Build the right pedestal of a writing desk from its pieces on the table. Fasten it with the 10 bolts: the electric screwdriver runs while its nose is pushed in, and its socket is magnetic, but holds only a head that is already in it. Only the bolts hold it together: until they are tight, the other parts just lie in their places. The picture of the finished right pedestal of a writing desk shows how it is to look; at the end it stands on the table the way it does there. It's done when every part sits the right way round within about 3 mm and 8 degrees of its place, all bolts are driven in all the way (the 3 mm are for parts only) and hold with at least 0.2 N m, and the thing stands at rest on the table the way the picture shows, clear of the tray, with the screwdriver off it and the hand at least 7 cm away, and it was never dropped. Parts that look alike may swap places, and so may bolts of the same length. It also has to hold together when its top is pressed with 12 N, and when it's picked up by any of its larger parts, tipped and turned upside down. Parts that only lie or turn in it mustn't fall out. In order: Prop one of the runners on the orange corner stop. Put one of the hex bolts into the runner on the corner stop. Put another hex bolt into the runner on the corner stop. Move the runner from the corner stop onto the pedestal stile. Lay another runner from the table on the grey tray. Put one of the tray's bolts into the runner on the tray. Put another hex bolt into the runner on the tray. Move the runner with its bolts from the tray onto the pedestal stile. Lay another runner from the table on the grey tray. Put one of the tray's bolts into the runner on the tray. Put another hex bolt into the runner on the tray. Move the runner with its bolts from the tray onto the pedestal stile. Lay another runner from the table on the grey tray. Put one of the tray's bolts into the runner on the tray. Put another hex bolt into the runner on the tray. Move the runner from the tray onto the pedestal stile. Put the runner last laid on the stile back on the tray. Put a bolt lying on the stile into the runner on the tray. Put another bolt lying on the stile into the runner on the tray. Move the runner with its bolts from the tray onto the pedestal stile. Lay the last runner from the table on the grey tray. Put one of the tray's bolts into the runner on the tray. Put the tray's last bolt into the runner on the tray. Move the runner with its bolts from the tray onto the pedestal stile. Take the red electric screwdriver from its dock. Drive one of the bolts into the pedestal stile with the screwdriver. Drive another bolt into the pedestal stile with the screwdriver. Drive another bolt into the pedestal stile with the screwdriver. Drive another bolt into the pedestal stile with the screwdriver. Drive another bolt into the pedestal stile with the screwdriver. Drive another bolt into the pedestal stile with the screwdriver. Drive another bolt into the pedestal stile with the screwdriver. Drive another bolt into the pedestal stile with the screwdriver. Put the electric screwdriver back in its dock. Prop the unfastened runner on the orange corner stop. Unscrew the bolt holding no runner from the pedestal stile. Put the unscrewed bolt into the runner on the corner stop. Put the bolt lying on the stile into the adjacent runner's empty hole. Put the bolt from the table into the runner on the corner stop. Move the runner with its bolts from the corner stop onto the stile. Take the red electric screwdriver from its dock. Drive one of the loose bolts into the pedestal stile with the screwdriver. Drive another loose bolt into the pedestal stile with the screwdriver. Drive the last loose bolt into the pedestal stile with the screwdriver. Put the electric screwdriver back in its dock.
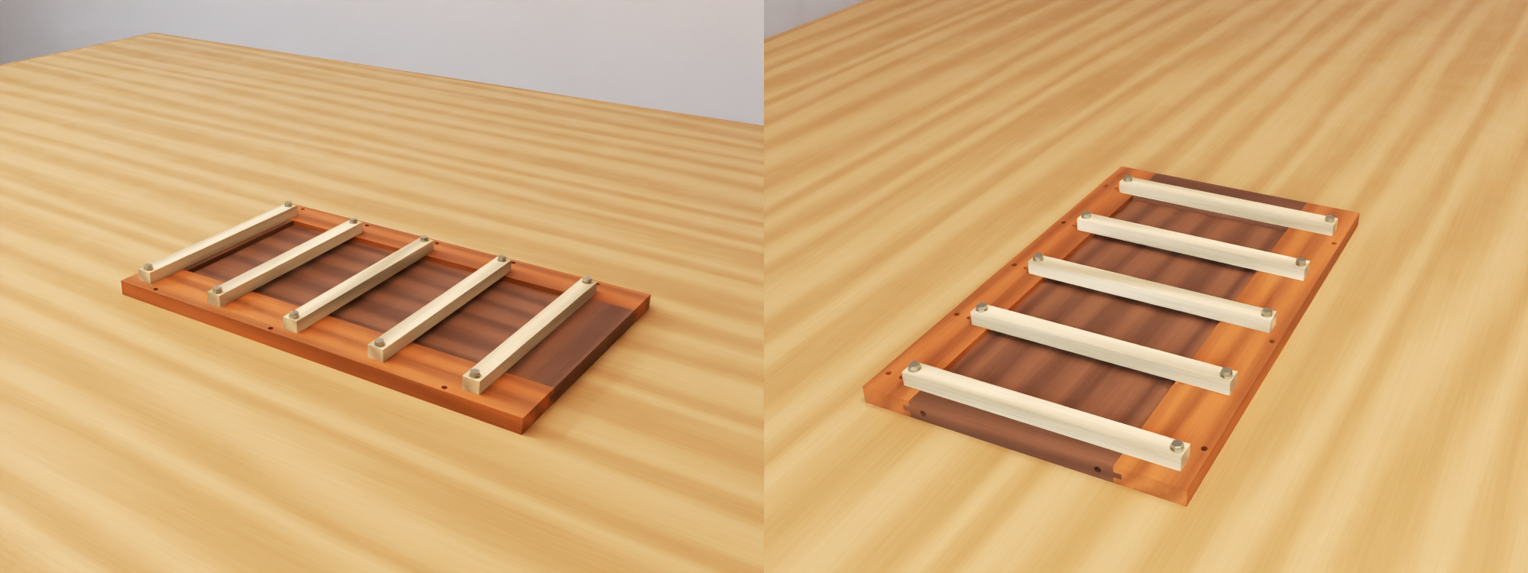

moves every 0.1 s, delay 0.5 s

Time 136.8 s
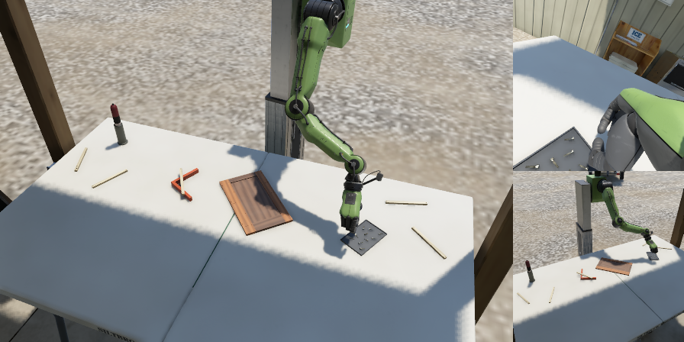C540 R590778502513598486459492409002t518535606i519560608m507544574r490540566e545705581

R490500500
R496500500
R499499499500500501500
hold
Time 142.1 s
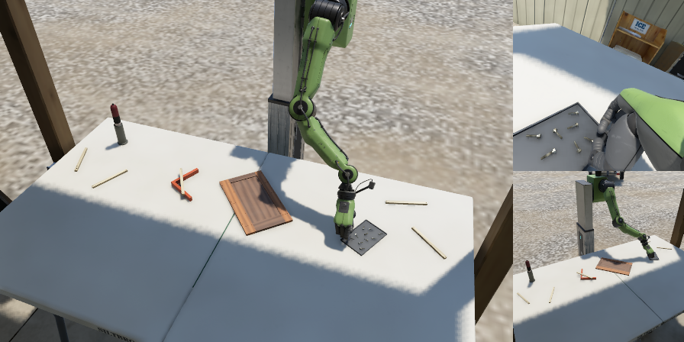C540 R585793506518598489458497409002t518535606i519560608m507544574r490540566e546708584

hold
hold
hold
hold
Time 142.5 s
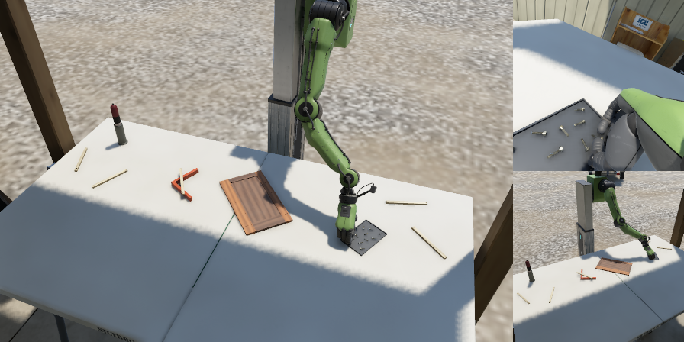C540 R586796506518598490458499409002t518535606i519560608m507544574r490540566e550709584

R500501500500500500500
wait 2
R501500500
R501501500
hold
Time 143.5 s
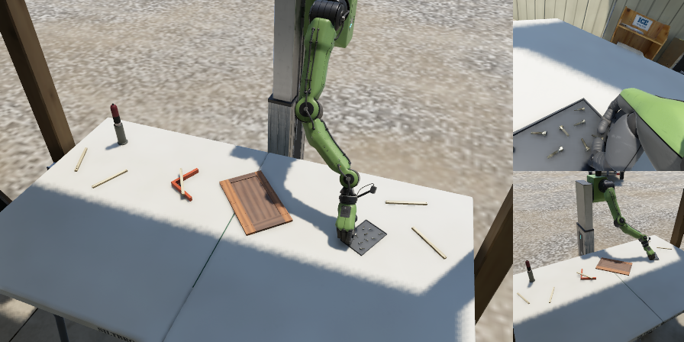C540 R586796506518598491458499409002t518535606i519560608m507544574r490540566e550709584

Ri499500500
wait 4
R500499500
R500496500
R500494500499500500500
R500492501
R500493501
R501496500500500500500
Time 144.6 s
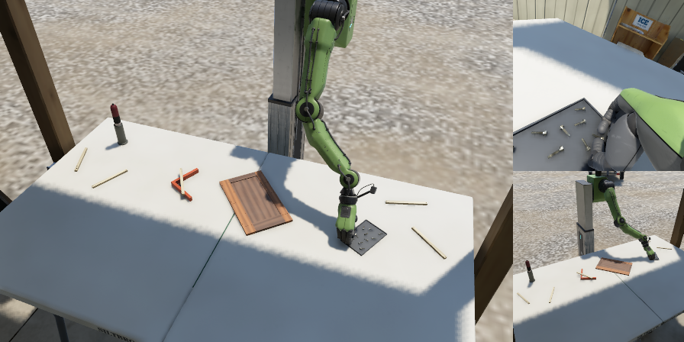C540 R586796506518598491458499409002t518535606i518559608m507544574r490540566e550709584

hold
hold
R500500501500500500500
hold
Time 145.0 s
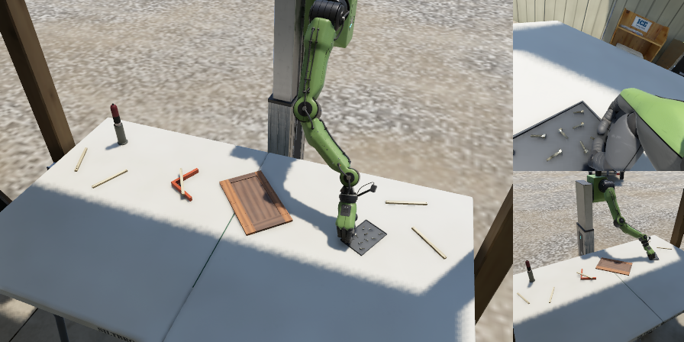C540 R586793506518598489458498409002t518535606i518559608m507544574r490540566e547708584

hold
R500500500
hold
R501495497499499501500
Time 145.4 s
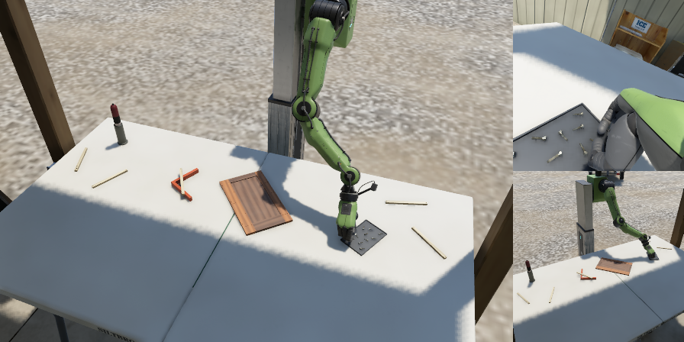C540 R586793506518598489458498409002t518535606i518559608m507544574r490540566e547708584

R502489494498498501500
R502486494497498501500
R502486495498498501500
R502490496498498500500
R501495498499499500500
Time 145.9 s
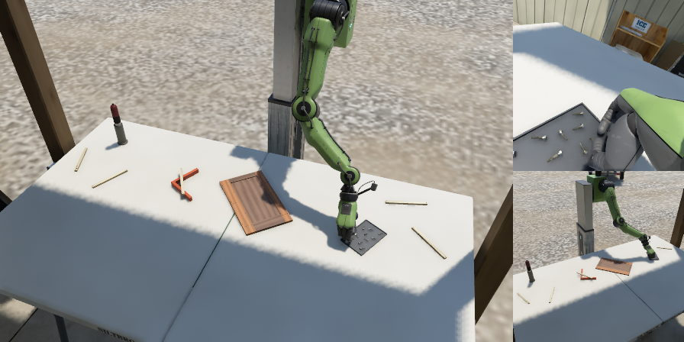C540 R586793506518598489458498409002t518535606i518559608m507544574r490540566e547708583

R500499500
hold
hold
hold
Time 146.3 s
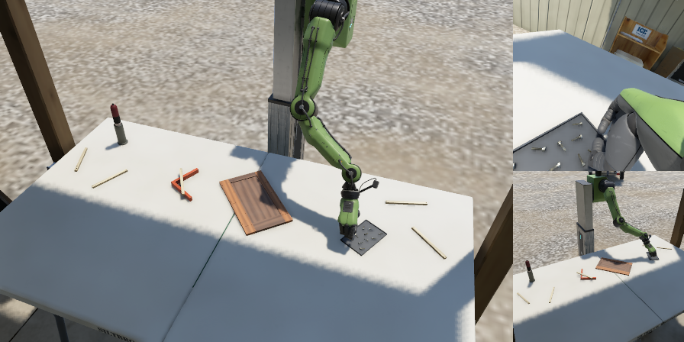C540 R587787503517598486461494408002t518535606i518559608m507544574r490540566e545706582

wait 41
R499501501
R494503504500498502500
R489506508501497503500
R488506509501497503500
R491506508501497503500
R496504504
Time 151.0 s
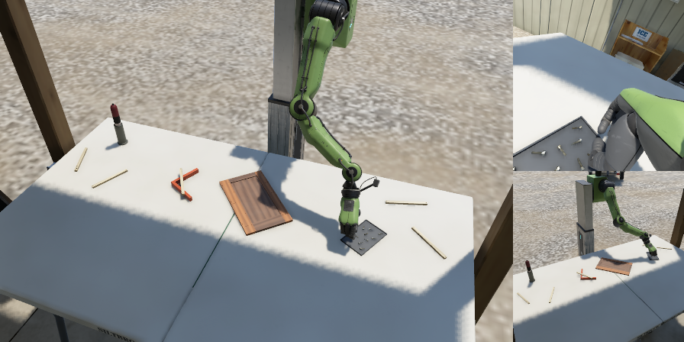C540 R587787503517598486461493408002t518535606i518559608m507544574r490540566e544706582

hold
hold
hold
hold
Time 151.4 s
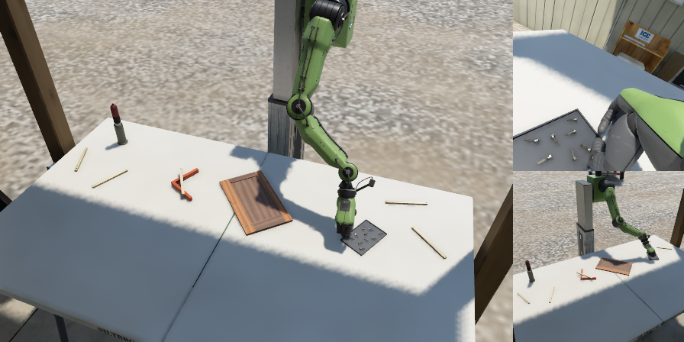C540 R583789506513598488465493406002t518535606i518559608m507544574r490540566e541705583

hold
hold
hold
hold
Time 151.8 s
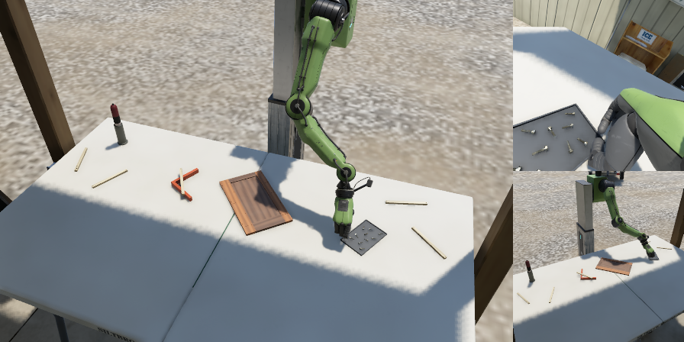C540 R582790506513599489466493406002t518535606i518559608m507544574r490540566e541706583

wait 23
Ri500499500
Rt500503499i501497499m500500499r500500499
Rt500506497i501494497m500500497r500500497
Rt501508496i502492496
Rt500499501i500501501m500500501r500500501
hold
hold
Ri499502501
hold
R502501500500499500500
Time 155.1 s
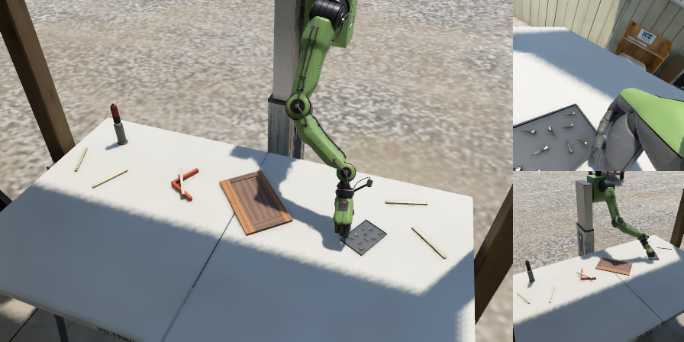C540 R582790506513599489466493406000t518540604i519554605m507544572r490541564e541706583

R505505499501498500500
R509508498501498500500
R510510497501498500500
R508510498501499500500
R504508499501500500500
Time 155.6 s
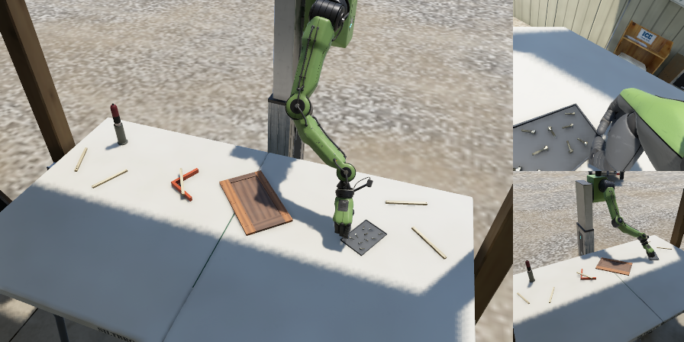C540 R582790506513599489467493406000t518536606i518558608m507544574r490541566e541706583

R501505500
hold
R499500501500500500500
hold
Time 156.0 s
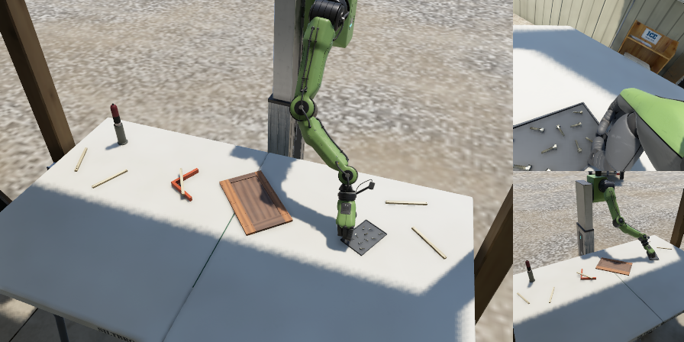C540 R586794505513599491469495405000t518536606i518558608m507544574r490541566e548708583

hold
hold
hold
R500500500
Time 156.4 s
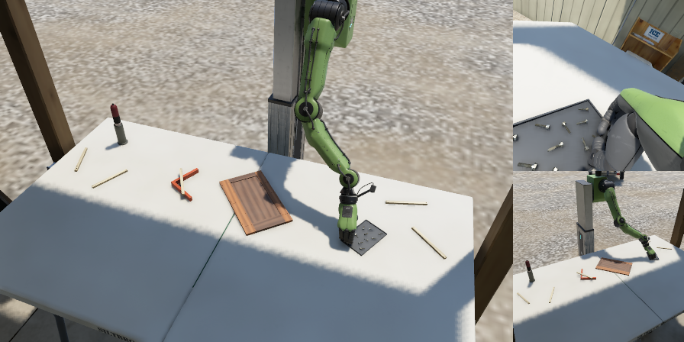C540 R586796505513599492469496405000t518536606i518558608m507544574r490541566e549708584

R500501500
hold
R500501500
R500501500
hold
R500501501
R500501501500500500500
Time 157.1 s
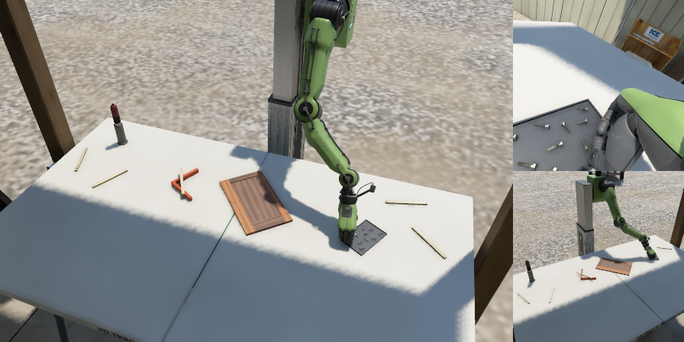C540 R586796505513599492469496405000t518536606i518558608m507544574r490541566e550708584

R500501500
hold
R500500500
hold
